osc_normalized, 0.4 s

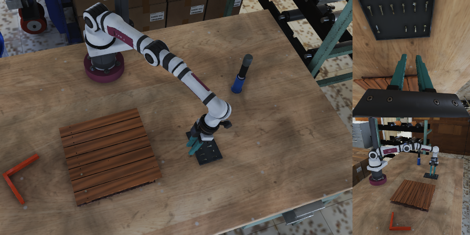R 505 210 64, 0 -29 -96, 99 -12 4, 22. Camera 1003 -117 1210, -47 24 -85, 32 94 8

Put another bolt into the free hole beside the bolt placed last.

[-0.241, 0.427, -0.098, 0.052, 0.038, 0.050, 0.45]
